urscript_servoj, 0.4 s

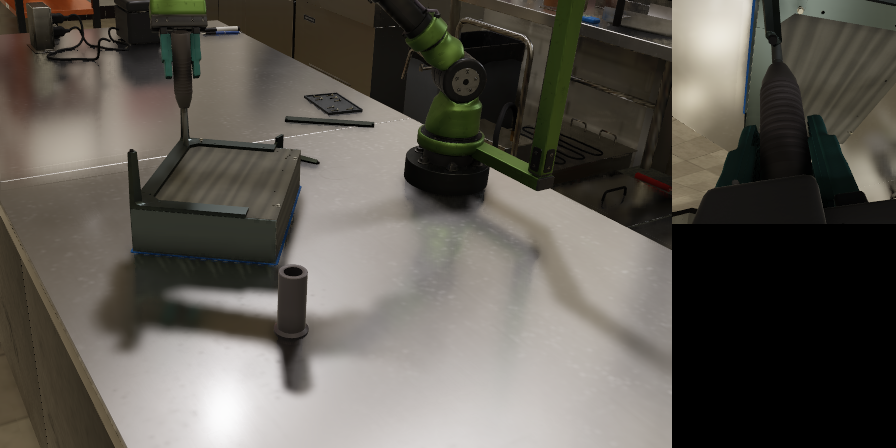R joints 21 42 -16 56 -2 113 32, 491 -170 228, 11 42 -90, -97 26 0, 37. Camera 977 1098 604, -49 -75 -44, -85 52 5
servoj([0.3720, 0.7272, -0.2788, 0.9737, -0.0426, 1.9803, 0.5646])
rq_move(154)

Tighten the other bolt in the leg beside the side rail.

servoj([0.3704, 0.7295, -0.2787, 0.9963, -0.0259, 1.9513, 0.5684])
rq_move(181)
